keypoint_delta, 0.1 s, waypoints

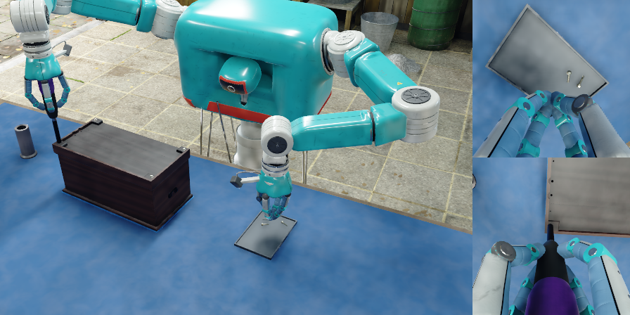R -442 577 1073, 1 100 -2, 33 -2 -94, 22, tips 0 -18 122, 18 0 122, 0 18 122, -18 0 122. L 88 777 909, 0 100 0, -84 0 55, 0, tips 0 6 124, 6 0 125, 0 -4 125, -5 0 125. Base. Camera 837, 0 56 83, 100 0 0

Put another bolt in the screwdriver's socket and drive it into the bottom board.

R498506501507500485498500512t500523486i467494476m501469477r534494475 L500501500496499502504499497t500483490i474500482m500525483r525500483 B500500500
